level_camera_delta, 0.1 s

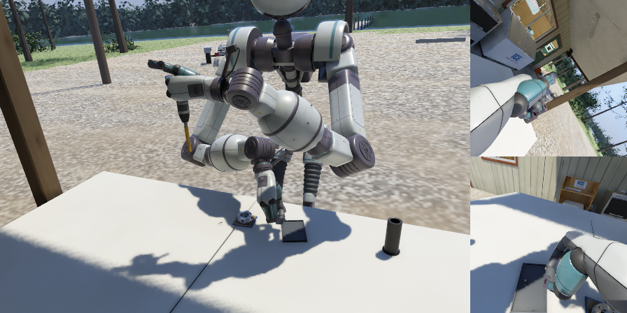R 105 621 892, 34 93 -11, -36 2 -93, 0, tips 25 50 133, 28 67 135, 9 55 87. L -197 155 962, -48 -1 88, 87 -8 48, 0, tips 84 -118 98, 32 -44 78, 7 -44 75. Base. Camera 675, -3 39 92, 100 8 0

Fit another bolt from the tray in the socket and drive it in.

R473477507494492483500t500501499i500499500m500500499 L462501518499500500500t499499500i501495495m500495494 B500500500
